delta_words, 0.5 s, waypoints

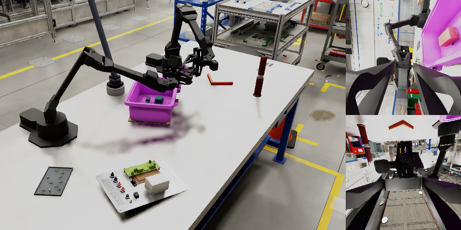R 88 629 1469, 52 -4 85, -85 0 52, 56. L 80 632 1511, -67 0 -74, 0 100 0, 33. Camera 852, 2 52 86, 100 -3 0

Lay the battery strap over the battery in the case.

R left 18 down 1 near 15 tipnear 3 ccw 2 tipleft 1 close 10 L right 21 up 2 away 19 tipaway 1 tipleft 1 open 9
